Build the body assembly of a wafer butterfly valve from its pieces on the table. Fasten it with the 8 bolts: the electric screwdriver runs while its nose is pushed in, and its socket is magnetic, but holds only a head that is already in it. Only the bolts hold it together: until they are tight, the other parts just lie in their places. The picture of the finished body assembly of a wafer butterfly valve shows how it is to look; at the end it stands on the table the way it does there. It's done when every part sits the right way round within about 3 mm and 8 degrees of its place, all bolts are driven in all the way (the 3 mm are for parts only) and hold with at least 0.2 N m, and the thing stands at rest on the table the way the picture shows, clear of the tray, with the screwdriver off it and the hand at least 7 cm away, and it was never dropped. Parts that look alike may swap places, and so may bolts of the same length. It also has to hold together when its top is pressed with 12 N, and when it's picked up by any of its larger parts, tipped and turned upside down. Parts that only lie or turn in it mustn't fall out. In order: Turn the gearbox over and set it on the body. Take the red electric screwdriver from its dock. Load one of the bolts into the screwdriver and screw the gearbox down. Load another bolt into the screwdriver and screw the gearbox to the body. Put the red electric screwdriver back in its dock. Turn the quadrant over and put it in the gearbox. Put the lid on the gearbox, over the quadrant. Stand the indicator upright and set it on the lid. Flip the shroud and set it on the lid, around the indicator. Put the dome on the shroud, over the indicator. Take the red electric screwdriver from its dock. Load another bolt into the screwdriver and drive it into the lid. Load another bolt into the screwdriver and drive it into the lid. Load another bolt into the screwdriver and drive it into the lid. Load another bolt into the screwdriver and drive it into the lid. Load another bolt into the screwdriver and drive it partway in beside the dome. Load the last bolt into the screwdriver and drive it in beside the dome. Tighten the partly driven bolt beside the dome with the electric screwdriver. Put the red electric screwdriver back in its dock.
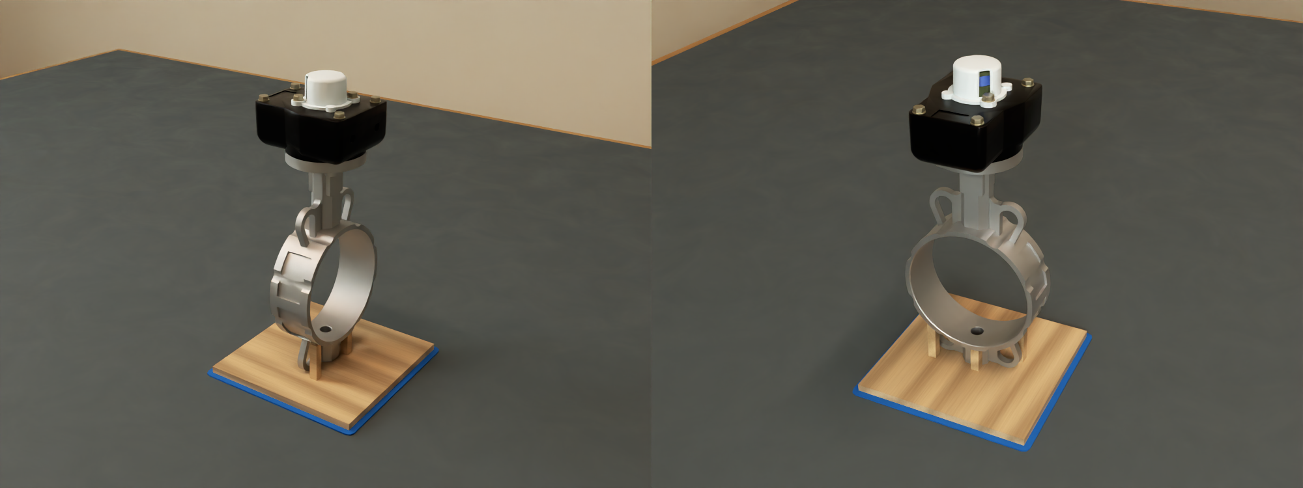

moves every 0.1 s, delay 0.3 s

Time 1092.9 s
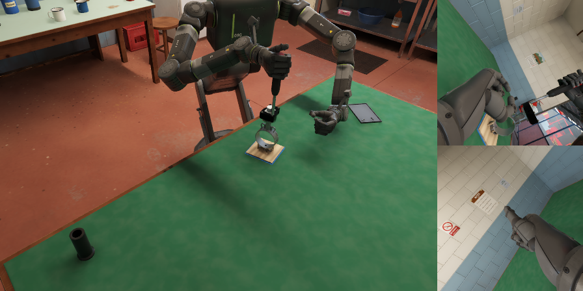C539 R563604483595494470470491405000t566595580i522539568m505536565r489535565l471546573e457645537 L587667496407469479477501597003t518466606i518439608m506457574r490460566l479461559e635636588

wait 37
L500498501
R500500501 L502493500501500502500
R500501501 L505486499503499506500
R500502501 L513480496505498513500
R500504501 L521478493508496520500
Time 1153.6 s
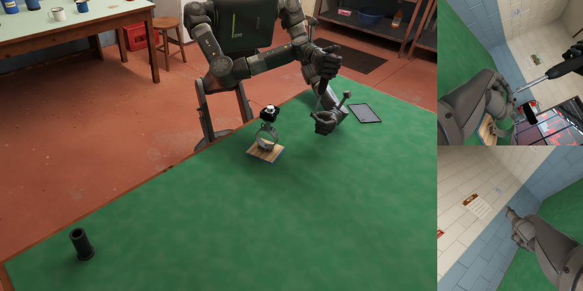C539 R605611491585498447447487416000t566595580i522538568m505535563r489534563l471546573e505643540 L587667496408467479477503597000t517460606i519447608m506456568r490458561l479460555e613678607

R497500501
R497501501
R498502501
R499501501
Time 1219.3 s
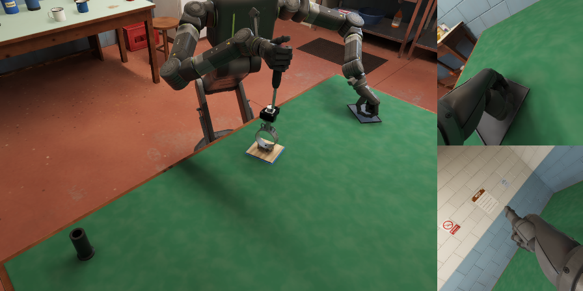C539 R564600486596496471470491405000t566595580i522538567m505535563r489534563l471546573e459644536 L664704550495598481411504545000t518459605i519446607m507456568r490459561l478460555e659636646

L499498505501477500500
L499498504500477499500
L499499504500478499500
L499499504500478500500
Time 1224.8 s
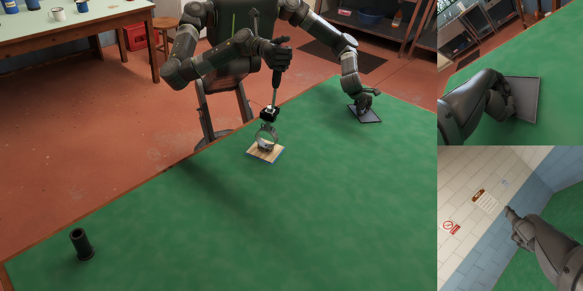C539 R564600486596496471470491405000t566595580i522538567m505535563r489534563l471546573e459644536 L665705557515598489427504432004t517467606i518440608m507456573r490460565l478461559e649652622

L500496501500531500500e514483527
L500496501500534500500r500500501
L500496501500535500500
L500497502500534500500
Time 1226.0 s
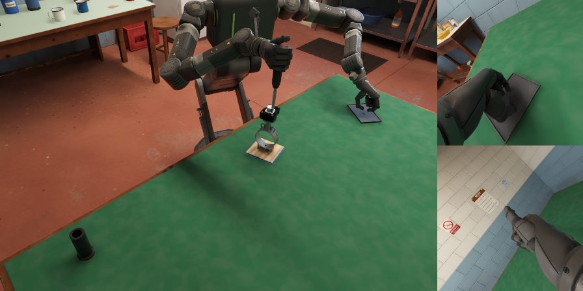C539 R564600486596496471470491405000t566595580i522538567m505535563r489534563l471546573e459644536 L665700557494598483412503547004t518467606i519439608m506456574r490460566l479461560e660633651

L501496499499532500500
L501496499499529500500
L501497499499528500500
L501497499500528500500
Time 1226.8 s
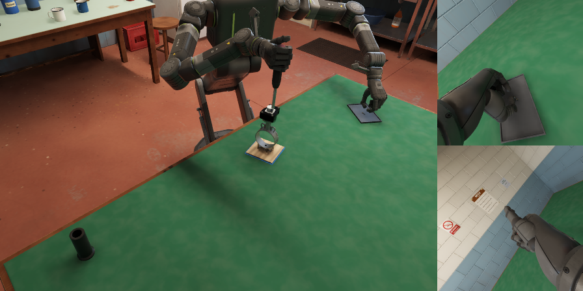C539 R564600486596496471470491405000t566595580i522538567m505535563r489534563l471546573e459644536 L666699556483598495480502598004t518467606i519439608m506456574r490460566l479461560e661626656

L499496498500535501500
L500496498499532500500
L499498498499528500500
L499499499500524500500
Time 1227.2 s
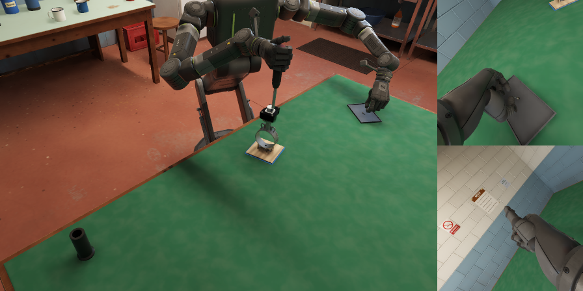C539 R564600486596496471470491405000t566595580i522538567m505535563r489534563l471546573e459644536 L667698556481598503526502597004t518467606i519439608m506456574r490460566l479461560e660631649

L499500499501519500500
L499503500501513499500
L499504501500507499500
L499502501500503500500
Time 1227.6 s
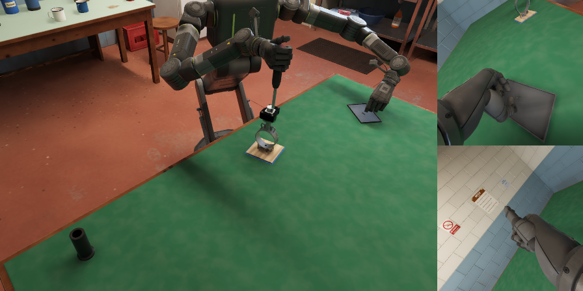C539 R564600486596496471470491405000t566595580i522538567m505535563r489534563l471546573e459644536 L667698555483598509560503580004t518467606i519439608m506456574r490460566l479461560e659636636

L499500501
hold
hold
hold
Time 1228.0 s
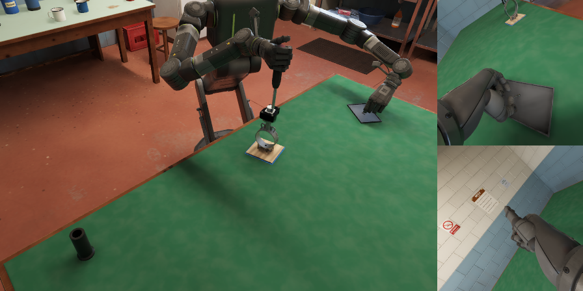C539 R564600486596496471470491405000t566595580i522538567m505535563r489534563l471546573e459644536 L667699555484598511567502574004t518467606i519439608m506456574r490460566l479461560e658637631

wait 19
L499500501
L497506503500502499500
L495511504500504499500
L495512504500504500500
L497508502
L499505501
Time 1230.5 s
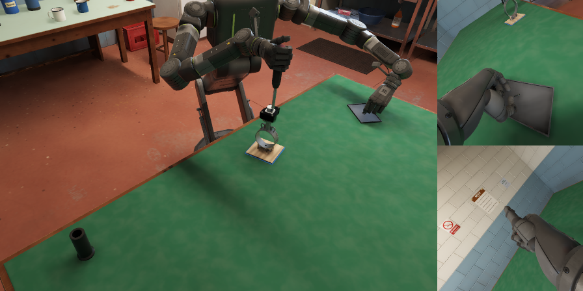C539 R564600486596496471470491405000t566595580i522538567m505535563r489534563l471546573e459644536 L667701555485598511568502574004t518467606i519439608m506456574r490460566l479461560e657638631

L499503501
hold
hold
hold
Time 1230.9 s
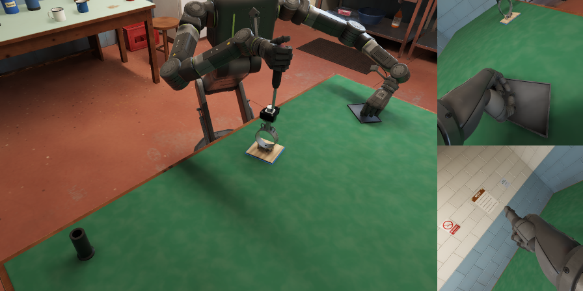C539 R564600486596496471470491405000t566595580i522538567m505535563r489534563l471546573e459644536 L666705556485598512570502571004t518467606i519439608m506456574r490460566l479461560e657640630

Li499500499
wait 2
Lt500498499i500503499m500500499r500500499l500500499
Lt500497499i501504499m500500497r500500497l500500497
Lt500497499
Lm500500497r500500497
L499499500t500498500i500502500m500500497r500500497l500500498
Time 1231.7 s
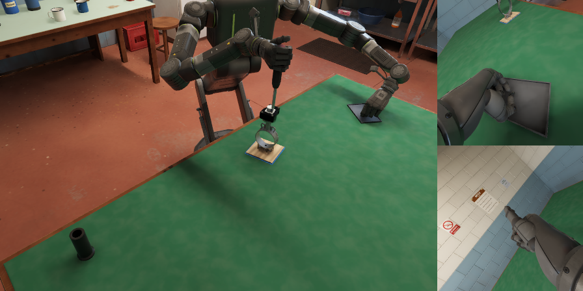C539 R564600486596496471470491405000t566595580i522538567m505535563r489534563l471546573e459644536 L666705556485598512570502571003t518466606i518440607m506456574r490460566l479461560e656640630

Lm500500497r500500497l500500498
Li500502500m500500497r500500497l500499498
Lt500498500m500500497r500499497l501499498
Li500502500l500499498
Lt500498500m500499498l500499498
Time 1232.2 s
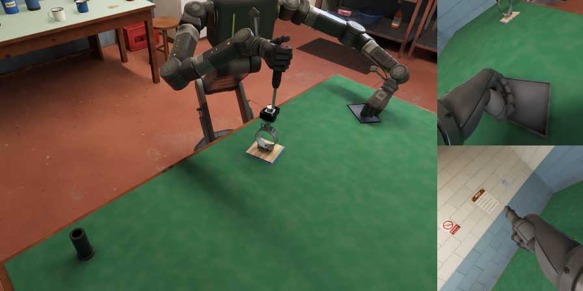C539 R564600486596496471470491405000t566595580i522538567m505535563r489534563l471546573e459644536 L666706556485598512570502571000t518462605i519444607m506456569r490460561l479461556e656640630

L499496501t500498500i500502500r499499499
hold
L499499501i500502499r500499499
Lt500498499r500499499
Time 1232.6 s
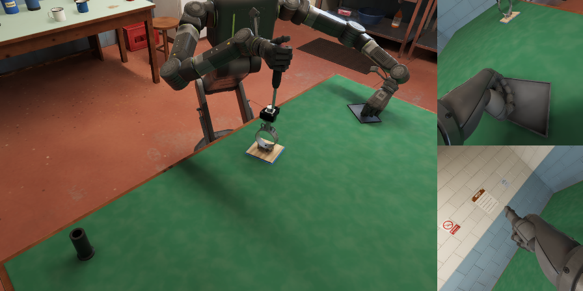C539 R564600486596496471470491405000t566595580i522538567m505535563r489534563l471546573e459644536 L666706556485598512570502571000t518461605i519446607m506456566r490459559l479460553e656640630

hold
hold
hold
hold
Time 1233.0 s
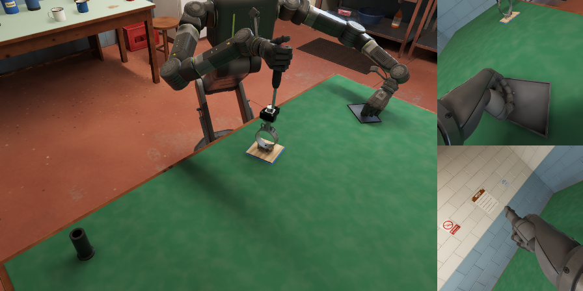C539 R564600486596496471470491405000t566595580i522538567m505535563r489534563l471546573e459644536 L666706556485598512570502571000t518460605i519447607m506455565r490458558l478459552e656640630

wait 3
L499496501t500498500
L499491501t500499500r500500501
L499487500i500501500m500500501l500500501
L499486500
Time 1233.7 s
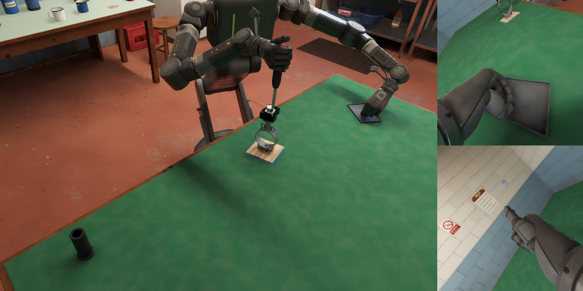C539 R564600486596496471470491405000t566595580i522538567m505535563r489534563l471546573e459644536 L666706556485598512570502571000t518460605i519446607m506455565r490458557l478459552e656640630

L499489500m500501502r500500501
Ll501501501
L499497501m500500502r500501501
Lr500501501
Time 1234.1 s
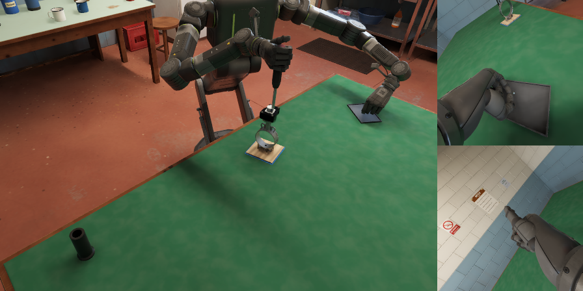C539 R564600486596496471470491405000t566595580i522538567m505535563r489534563l471546573e459644536 L666701556485598512570502571000t518460605i519446607m506455565r490458558l478459553e657639631

Ll500500501
Lm500500501r500500501
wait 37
L499498501
R500492501 L499491501
R502485502 L498484500
R512480506 L490483491499498502500e501493497
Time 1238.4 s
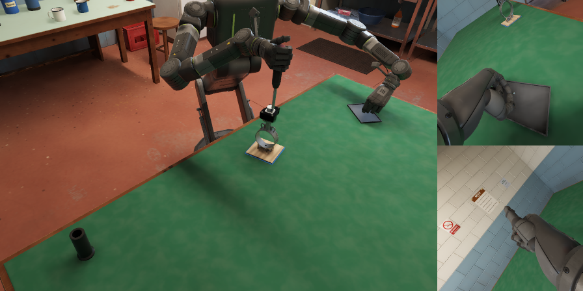C539 R564600486596496471470491405000t566595580i522538567m505535563r489534563l471546573e459644536 L666701556485598512570502571000t518460605i519446607m506456568r490459560l478460555e657638631

R523481511 L480487482499496505500
R535483515e538490492 L471492474499495508500
R541487517 L467497471500494509500
R541488517499500501500e543490496 L465498470500493510500
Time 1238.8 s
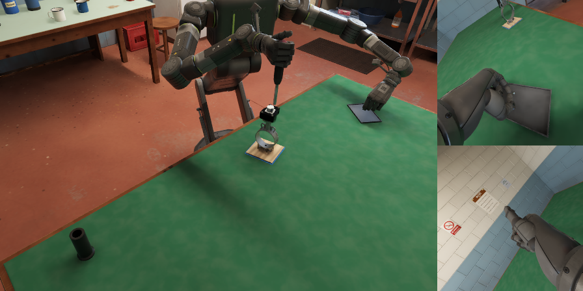C539 R566595487596496471470491405000t566595580i522538567m505535563r489534563l471546573e462642534 L664696555484598512569503572000t518460605i519446607m506456568r490459560l478460555e658636632

R537488517 L464497472500493511500
R529490514e531490500 L463496474500493511500
R523492512 L463495475500493511500
R515494508 L463494475500492512500
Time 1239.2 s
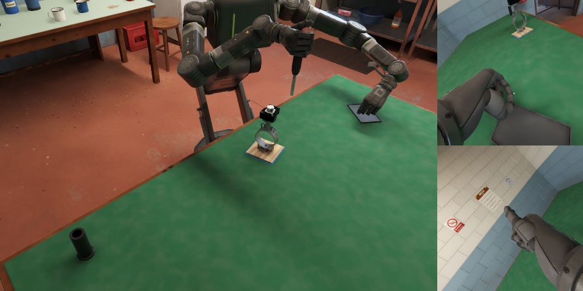C539 R582590493596496471471490405000t566595580i522538567m505535563r489534563l471546573e478639532 L652695543471595509562511577000t518460605i519446607m506456568r490459560l478460555e656639626

R509496505 L464494476501492513500
R505496503 L465494477501493513500e492509487
R504496503 L466492478501493513500
L466491480502493514500
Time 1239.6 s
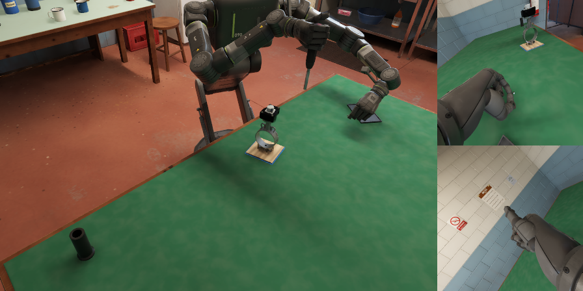C539 R592587498596496471471490405000t566595580i522538567m505535563r489534563l471546573e489636533 L637693532456589506552520583000t518460605i519446607m506456568r490459560l478460555e652643620

L467490481502493515500
L469490482503493515500
L470489483503493515500
L471488484503493516500
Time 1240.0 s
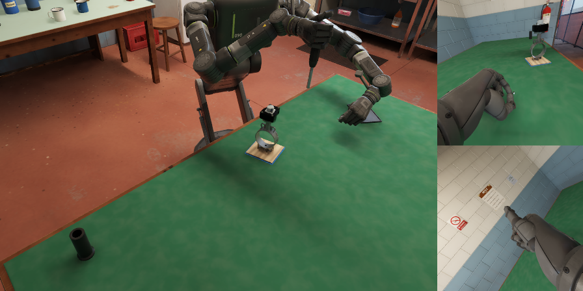C539 R594587499596496471471490405000t566595580i522538567m505535563r489534563l471546573e492635533 L625691523441581503541526588000t518460605i519446607m506456568r490459560l478460555e649647616

L472487485503493516500e490508493
L473488486504493516500
L475487486504494516500
L477488486505494517500
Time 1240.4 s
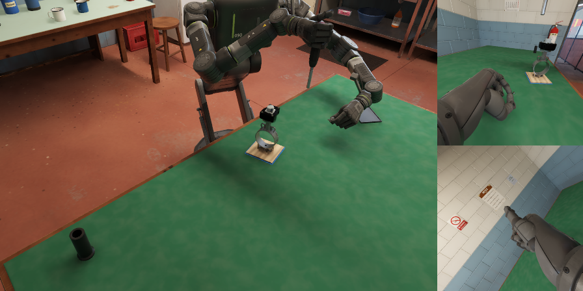C539 R594587499596496471471490405000t566595580i522538567m505535563r489534563l471546573e492635533 L610686515423564499524530592000t518460605i519446607m506456568r490459560l478460555e645652612

L478487487505494518500e485517494
L479487488505494518500
L481487489505494518500e482520497
L483487489506494519500
